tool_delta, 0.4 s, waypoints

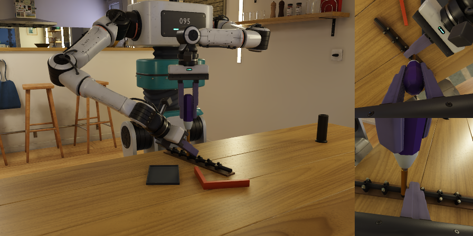R 55 341 1073, 61 60 52, 66 -1 -76, 0. L 36 214 1086, 0 100 -1, -99 0 -11, 31. Base. Camera 379, 0 20 98, 100 0 0

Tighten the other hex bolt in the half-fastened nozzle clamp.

R494498503501498500501 L497500492500500500469 B500500500
